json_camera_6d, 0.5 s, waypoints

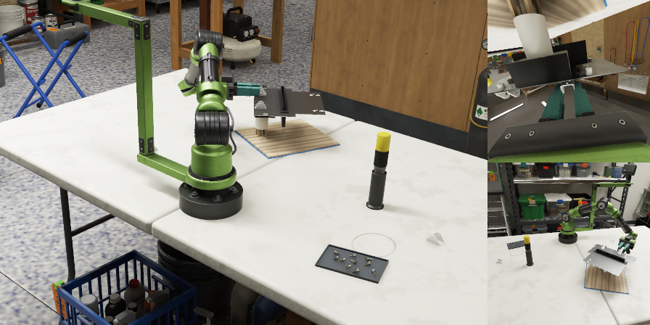R 40 -236 2150, 100 5 2, 1 -42 91, 22. Camera 1618, 3 -90 -43
{"arm": {"position": [0.040, -0.236, 2.150], "rotation": [-0.055, 0.906, 0.421, 0.006, -0.421, 0.907], "gripper": 0.022}}

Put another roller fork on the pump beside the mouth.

{"arm": {"position": [0.040, -0.229, 2.153], "rotation": [-0.072, 0.905, 0.419, 0.014, -0.419, 0.908], "gripper": 0.000}}
